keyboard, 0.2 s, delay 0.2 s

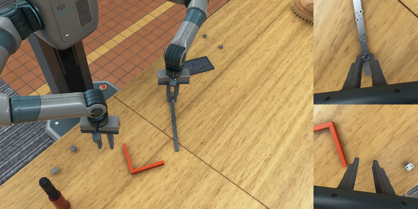R -189 954 541, 1 100 0, -100 1 5, 34. L 72 996 805, 0 100 1, -100 0 -6, 19. Base. Camera 1020, 0 79 61, 100 0 0

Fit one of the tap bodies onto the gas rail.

R> a3 f1 q3 L> i1 z12
